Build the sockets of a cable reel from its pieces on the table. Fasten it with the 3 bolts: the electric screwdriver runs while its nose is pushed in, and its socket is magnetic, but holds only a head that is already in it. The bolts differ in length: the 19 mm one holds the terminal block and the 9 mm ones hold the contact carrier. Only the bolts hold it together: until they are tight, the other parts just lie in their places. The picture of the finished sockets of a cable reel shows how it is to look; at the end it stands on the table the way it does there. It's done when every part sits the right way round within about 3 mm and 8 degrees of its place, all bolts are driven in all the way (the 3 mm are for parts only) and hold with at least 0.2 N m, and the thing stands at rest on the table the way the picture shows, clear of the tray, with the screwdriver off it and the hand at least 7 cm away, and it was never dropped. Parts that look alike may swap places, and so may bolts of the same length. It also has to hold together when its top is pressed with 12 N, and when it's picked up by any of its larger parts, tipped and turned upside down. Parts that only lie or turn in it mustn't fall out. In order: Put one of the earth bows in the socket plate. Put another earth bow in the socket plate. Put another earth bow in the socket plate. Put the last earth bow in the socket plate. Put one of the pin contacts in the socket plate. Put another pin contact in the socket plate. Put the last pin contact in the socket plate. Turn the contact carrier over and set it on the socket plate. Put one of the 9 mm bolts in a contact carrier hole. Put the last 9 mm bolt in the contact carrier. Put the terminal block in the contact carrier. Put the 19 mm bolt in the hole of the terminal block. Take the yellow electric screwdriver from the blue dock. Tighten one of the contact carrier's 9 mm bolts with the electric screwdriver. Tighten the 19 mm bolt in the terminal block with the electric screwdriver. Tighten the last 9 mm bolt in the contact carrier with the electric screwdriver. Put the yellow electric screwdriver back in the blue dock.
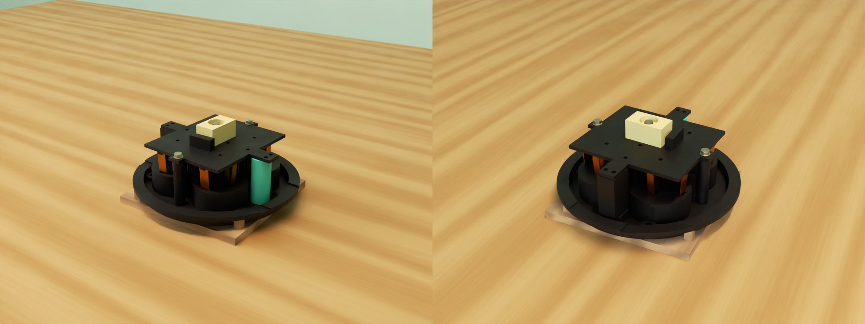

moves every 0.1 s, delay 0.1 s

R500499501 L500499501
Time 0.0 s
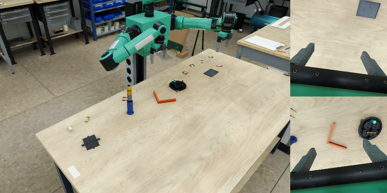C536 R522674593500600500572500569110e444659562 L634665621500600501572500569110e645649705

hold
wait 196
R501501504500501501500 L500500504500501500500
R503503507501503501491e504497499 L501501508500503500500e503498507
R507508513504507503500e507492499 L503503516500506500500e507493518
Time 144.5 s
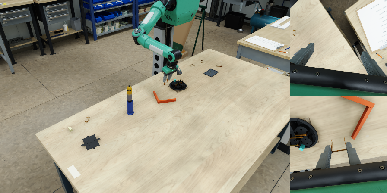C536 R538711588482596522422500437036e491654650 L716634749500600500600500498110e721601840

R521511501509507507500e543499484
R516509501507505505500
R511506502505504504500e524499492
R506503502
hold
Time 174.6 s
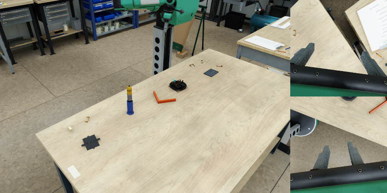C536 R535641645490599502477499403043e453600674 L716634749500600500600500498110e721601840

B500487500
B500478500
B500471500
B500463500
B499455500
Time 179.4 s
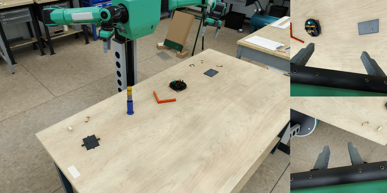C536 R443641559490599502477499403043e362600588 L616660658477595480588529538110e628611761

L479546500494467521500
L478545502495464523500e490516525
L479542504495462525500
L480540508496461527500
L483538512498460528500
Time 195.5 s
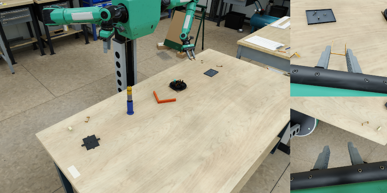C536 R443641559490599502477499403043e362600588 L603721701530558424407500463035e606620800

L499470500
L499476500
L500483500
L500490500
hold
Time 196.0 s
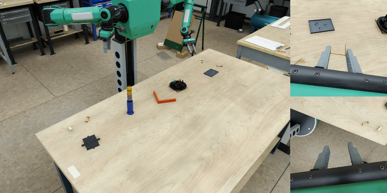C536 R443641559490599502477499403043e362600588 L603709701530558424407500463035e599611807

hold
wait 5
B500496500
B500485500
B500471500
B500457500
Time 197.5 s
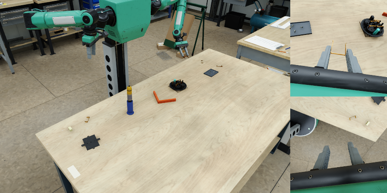C536 R422641538490599502477499403043e340600567 L581708680530558424407499463035e577611786

B500457500
B500471500
B500485500
hold
hold
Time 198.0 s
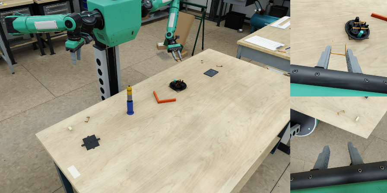C536 R407641524490600502477500403043e326600553 L566708666530558424407500463035e563611773

hold
hold
hold
hold
L500499501
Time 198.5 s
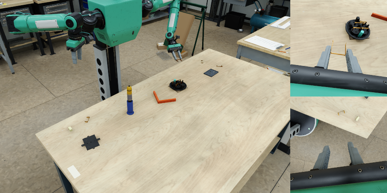C536 R408641525490599502477499403043e326600554 L567708667530558424407500463035e563611773

hold
hold
hold
hold
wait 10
B500496500
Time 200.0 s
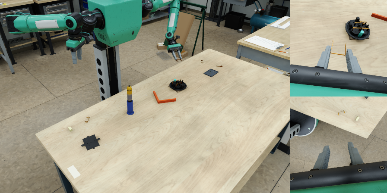C536 R408641525490599502477499403043e326600554 L567708667530558424407499463035e563610773

B500485500
B500470500
B499457500
B499448500
B499441500
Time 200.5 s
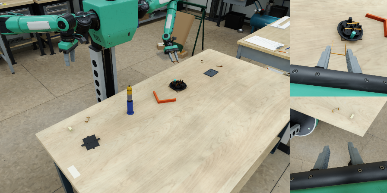C536 R398641515490599501477499403043e318600546 L557708658530558424407499463035e555611766

B499439499
B499442499
B500448500
B500457500
B500471500
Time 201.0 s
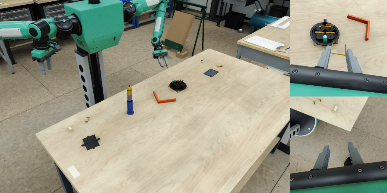C536 R375641494490599502477499403043e296600525 L535708637530558424407500463035e533611745

B499486500
hold
hold
hold
hold
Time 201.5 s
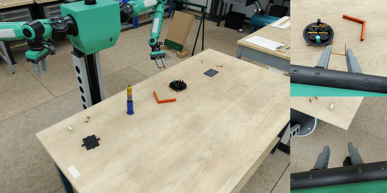C536 R372641492490599501477499403043e290600520 L532708634530558424407499463035e527610740

hold
hold
hold
hold
hold
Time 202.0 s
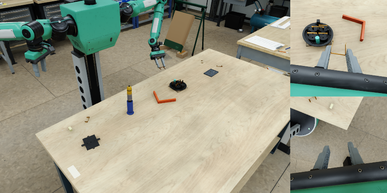C536 R371641491490599502477499403043e290600520 L531708634530558424407500463035e527610740

hold
hold
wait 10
B500501500
B500511500
B500526500
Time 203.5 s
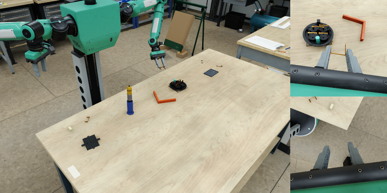C536 R372641491490599502477499403043e290600520 L531708634530558424407500463035e527610740

B501541500
B501548500
B501546500
B501536500
B500519500
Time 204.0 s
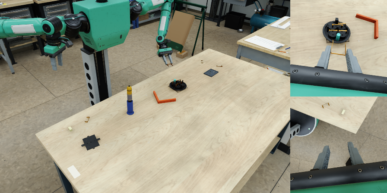C536 R389640507489599501477499403043e305600534 L548709649529558424407499463035e542610753

hold
hold
hold
hold
hold
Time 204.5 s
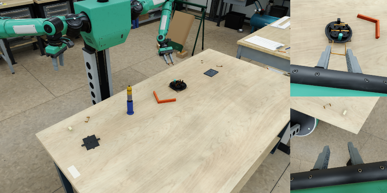C536 R389641507490599502476499403043e308600537 L549708650530558424407500463035e545611756

hold
hold
hold
hold
hold
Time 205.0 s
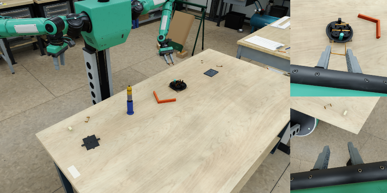C536 R390641508490599502477499403043e308600537 L549708650530558424407500463035e545610757

hold
hold
hold
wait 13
B500498500
B500489500
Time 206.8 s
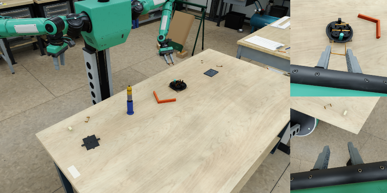C536 R390641508490599502477499403043e308600537 L549708650530558424407499463035e545610757

B500475500
B500461500
B500450501
B500443501
B499439500
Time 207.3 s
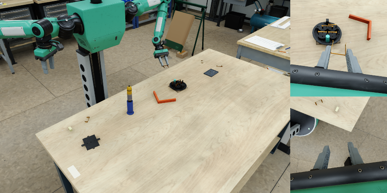C536 R377641495490599502477499403043e297600527 L536708638530558424407499463035e534611746

B499440500
B500445501
B500454501
B500466500
B500479500
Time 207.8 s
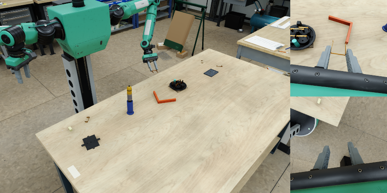C536 R356642475490599502477500403043e276600506 L515708618530558424407500463035e513611726

hold
hold
hold
hold
hold
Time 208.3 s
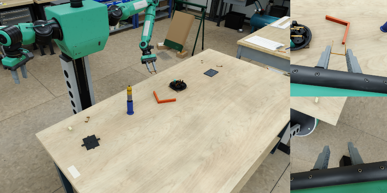C536 R355641475490599501477499403043e273600502 L514708617530558424407499463035e509610723

hold
hold
hold
hold
hold
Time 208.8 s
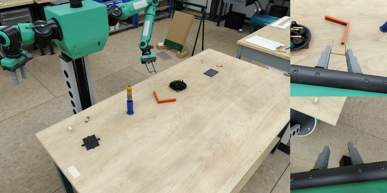C536 R354641474490599502477499403043e273600503 L513708617530558424407499463035e509610723

hold
hold
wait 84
L501500503500502498500
L505500506501505495500
L510500510502509490500
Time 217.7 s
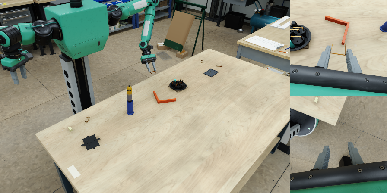C536 R354641474490599502477499403043e273600503 L513708617530558424407500464035e509610723

L515500513502513486500
L518499517501517483500
L521499520501519481500
L522499521500520479500e498489500
L521499520499521480500
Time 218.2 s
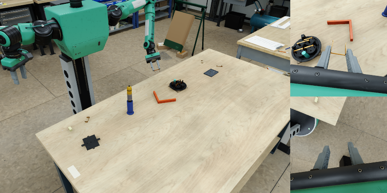C536 R354641474490599502477499403043e273600503 L522708624524553419404526488035e504606726

L519500519497523481500
L518499518496523481500
L517499518496524482500
L517498517495523483500
L516498516494523484500
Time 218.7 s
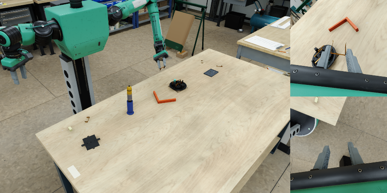C536 R354641474490599502477499403043e273601502 L533708634506542410422558522035e507604724

L515498515494523486500
L515498514495523487500
L514498513495523489500
L513499511496523491500
L511500510497522492500
